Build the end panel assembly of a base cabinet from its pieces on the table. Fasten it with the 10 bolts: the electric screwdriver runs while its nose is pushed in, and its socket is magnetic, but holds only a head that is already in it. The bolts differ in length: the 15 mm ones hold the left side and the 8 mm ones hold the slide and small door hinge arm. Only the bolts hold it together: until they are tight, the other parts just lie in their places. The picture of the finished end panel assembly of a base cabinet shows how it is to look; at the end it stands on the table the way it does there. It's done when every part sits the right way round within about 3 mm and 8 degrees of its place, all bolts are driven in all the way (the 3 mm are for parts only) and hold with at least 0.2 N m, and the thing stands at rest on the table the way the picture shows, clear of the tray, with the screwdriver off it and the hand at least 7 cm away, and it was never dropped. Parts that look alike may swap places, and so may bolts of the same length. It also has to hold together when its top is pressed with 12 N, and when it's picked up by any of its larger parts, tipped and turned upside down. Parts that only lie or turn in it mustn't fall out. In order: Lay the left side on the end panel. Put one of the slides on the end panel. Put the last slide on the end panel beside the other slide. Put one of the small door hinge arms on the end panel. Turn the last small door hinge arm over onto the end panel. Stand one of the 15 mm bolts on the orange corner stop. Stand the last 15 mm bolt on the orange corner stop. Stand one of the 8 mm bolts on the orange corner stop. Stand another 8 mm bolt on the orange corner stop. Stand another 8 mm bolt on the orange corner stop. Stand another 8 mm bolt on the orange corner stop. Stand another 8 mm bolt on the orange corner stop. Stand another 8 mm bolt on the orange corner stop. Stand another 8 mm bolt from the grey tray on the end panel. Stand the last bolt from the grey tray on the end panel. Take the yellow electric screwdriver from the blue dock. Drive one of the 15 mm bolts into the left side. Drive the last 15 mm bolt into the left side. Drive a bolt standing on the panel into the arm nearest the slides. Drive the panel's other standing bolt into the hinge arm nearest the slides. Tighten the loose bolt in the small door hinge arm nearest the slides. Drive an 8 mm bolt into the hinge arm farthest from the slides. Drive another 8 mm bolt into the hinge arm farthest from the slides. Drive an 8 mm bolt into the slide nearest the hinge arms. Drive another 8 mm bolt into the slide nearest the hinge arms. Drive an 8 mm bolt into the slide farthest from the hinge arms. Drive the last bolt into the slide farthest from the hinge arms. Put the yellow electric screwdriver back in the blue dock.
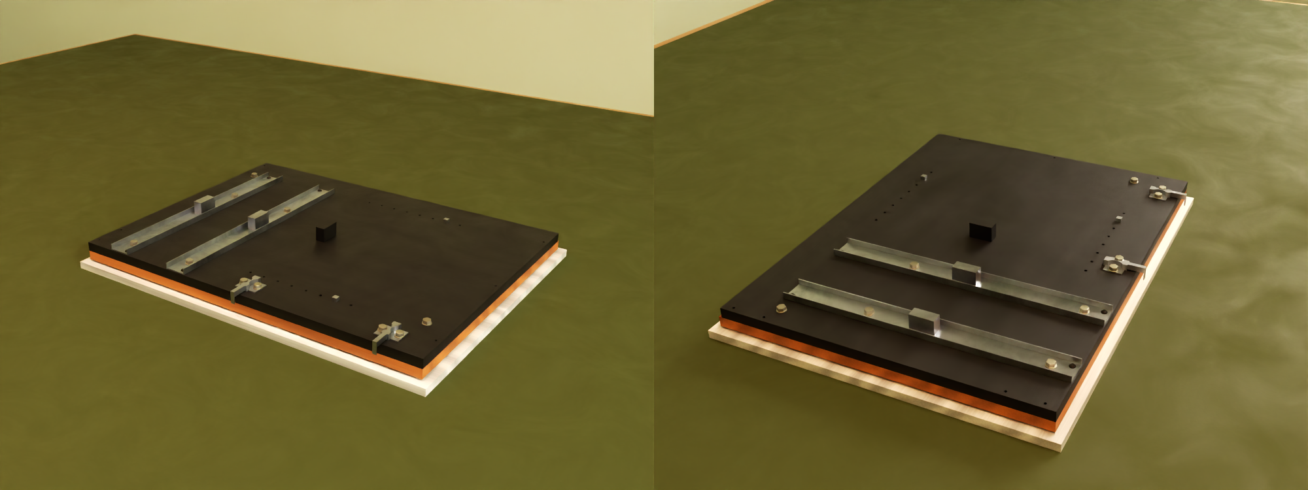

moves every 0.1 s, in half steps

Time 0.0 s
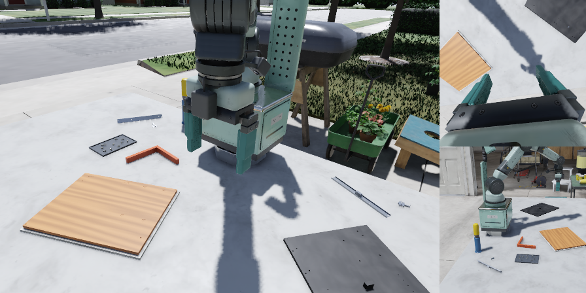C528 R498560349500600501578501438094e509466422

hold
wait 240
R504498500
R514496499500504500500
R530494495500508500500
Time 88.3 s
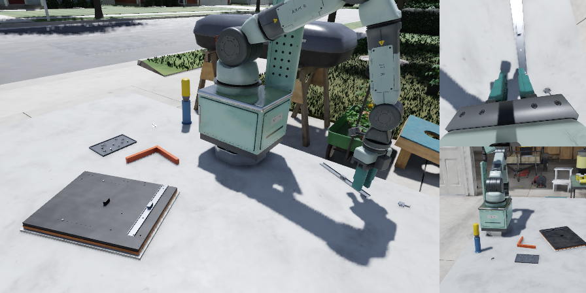C528 R607623415499600500590501543026e580490435

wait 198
R500498500
R500492500
R500486500500498500500
R496480504500492500500
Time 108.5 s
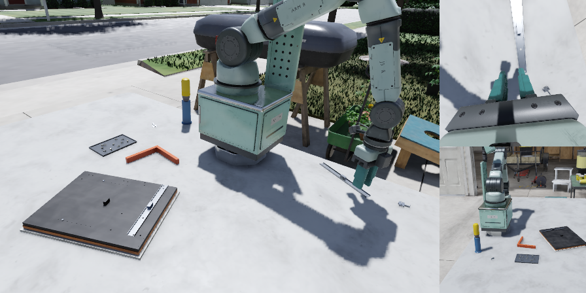C528 R607621415499600500590501543026e580489436

R492478510500484500500
R487478517500470500500
R483480525500458500500
R478484535500444500500
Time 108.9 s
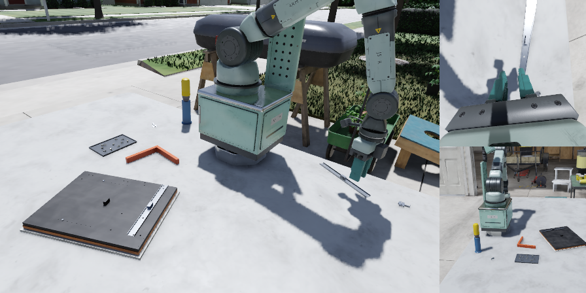C528 R604616419499600500576500565026e577484437

R476488539500436500500
R476494541500434500500
R472498541500432500500
R472500539500432500500
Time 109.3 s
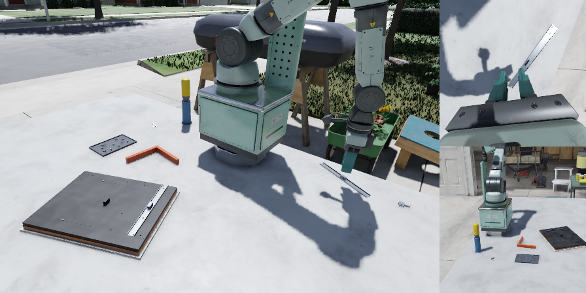C528 R598615428500600500535500594026e574479438

R472502541500432500500
R476508541500434500500
R478512537500438500500
R481518531500446500500
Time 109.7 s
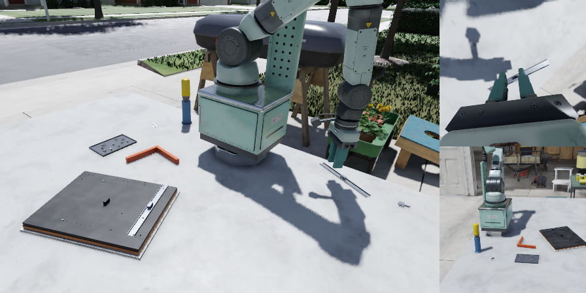C528 R593617436500600500487500599026e575478441

R485524525500460500500
R489528516500476502500
R494526508500486500500
R496520504
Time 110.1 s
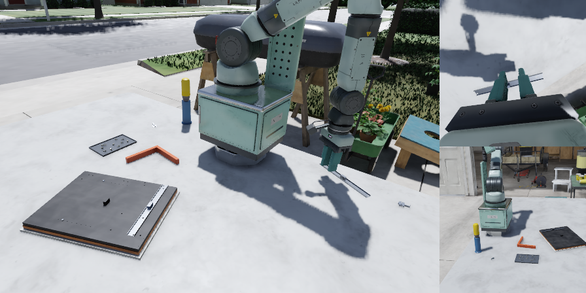C528 R591622439500600500470500595026e580482444

R498512502
hold
R500502500
hold
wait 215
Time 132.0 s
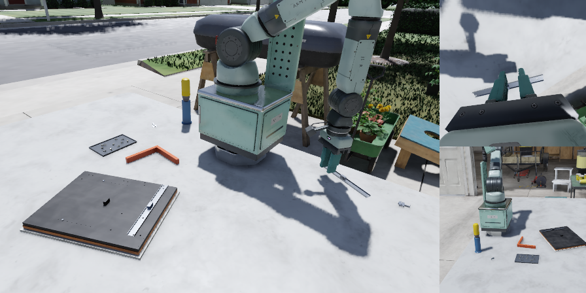C528 R591623440500600500471500596026e582484444

R500496500
R500488500
R502480500500504500500
R504472498500510502500
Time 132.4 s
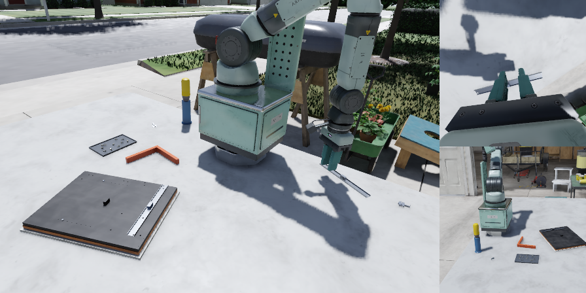C528 R591621440500600500472500596026e580482444

R508470496500520502500
R516474495502534500500
R522480493500548500500
R528486493500560500500
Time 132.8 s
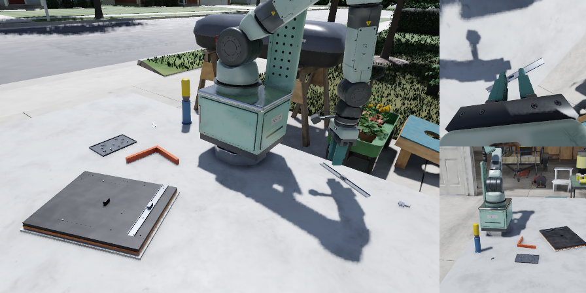C528 R595615438499600500501500600026e576478444

R530492493500566500500
R532494493500568500500
R532494493500568500500
R530494493500566500500
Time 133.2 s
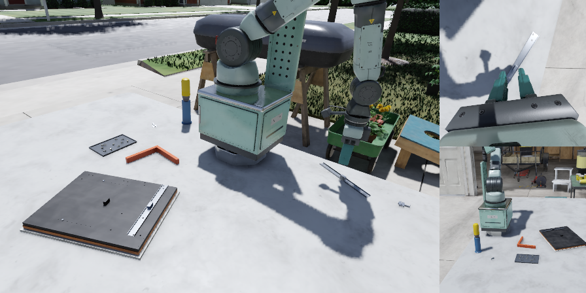C528 R602614437499600500551500586026e578478446

R532494493500566500500
R532498493500568500500
R532500493500568500500
R530500493500568500500
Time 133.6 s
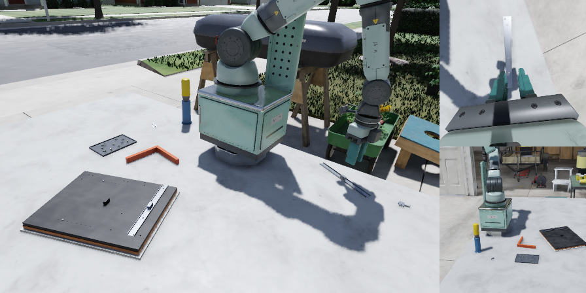C528 R609613435499600500586501550026e581479450

R528498493500568500500
R528498493500568498500e512508509
R528500493500566498500e506510498
R530502491500568500500e506512492
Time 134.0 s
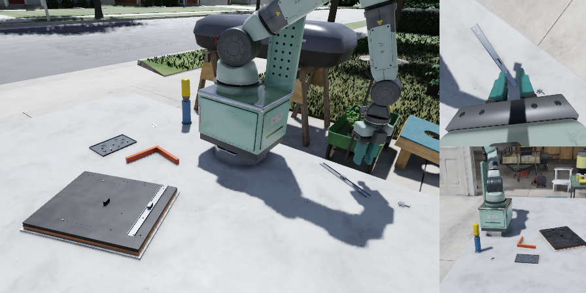C528 R615613434500600500600500501026e584481452

R530502491500568500500e508514494
R530502491500568500500e508514494
R532502493500570500500e508514494
R532504493500568500500e510516496
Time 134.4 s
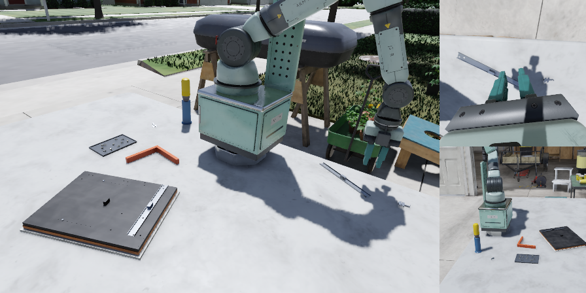C528 R621613432499600500590501457026e585484451

R532504493500568500500e510516498
R532506493500568500500e510516496
R530508493500570500500e510518494
R528508493500568498500e510518496
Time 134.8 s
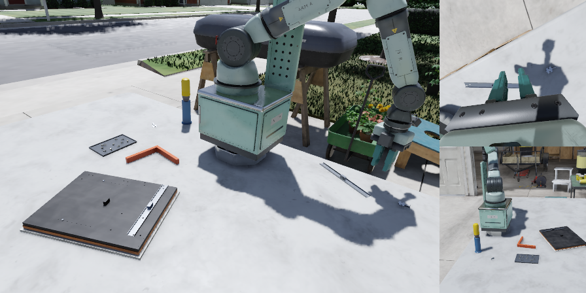C528 R629615431499600501552501415026e588488450

R526512493498562498500e510520494
R522518495498550500500
R516522497500538500500e512524495
R508526496500522500500
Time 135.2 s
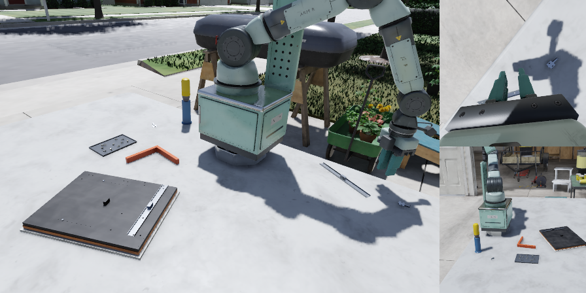C528 R633619430499600500520500402026e591493450

R504524496500512500500
R504518500
R502510500
hold
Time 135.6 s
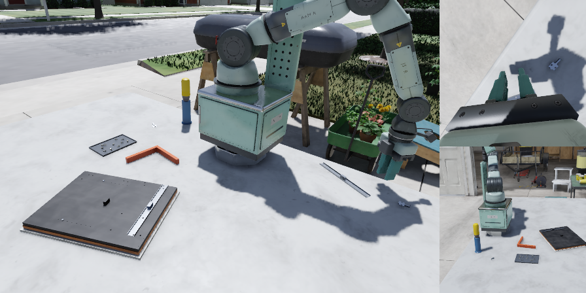C528 R633622430499600500517500401026e592496449

R500502500
hold
hold
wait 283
R500494500
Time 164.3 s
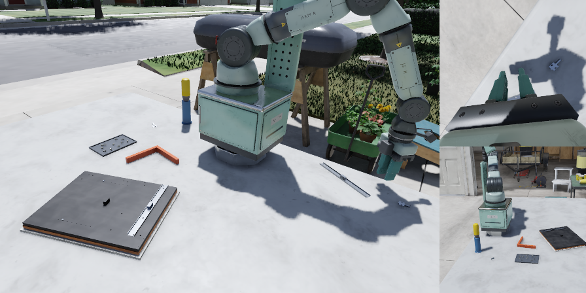C528 R633623430499600500517500402026e592497449

R502488500
R500482500500496500500
R496478502500490500500
R490476504500480500500e482476489
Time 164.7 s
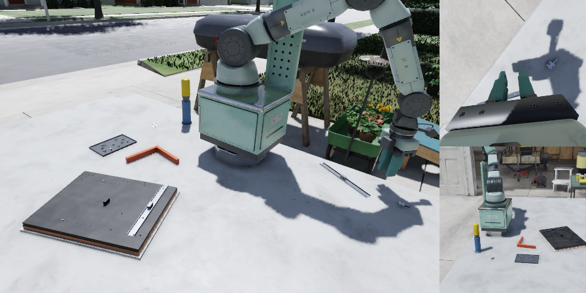C528 R633619430499600500521500402026e591494449

R482476505500468500500
R474482507500456500500
R468490509500446500500
R464494506500438500500
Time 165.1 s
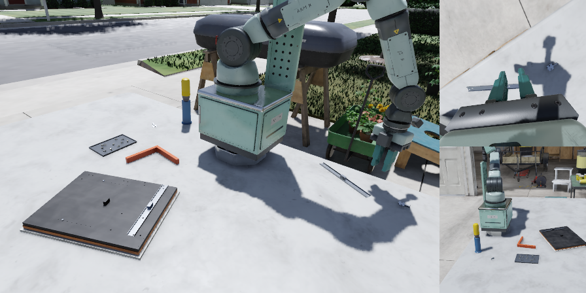C528 R627615431500600500556500417026e586488446

R462496506500436500500
R462498508502436500500
R462498508500436502500
R464498508500436502500
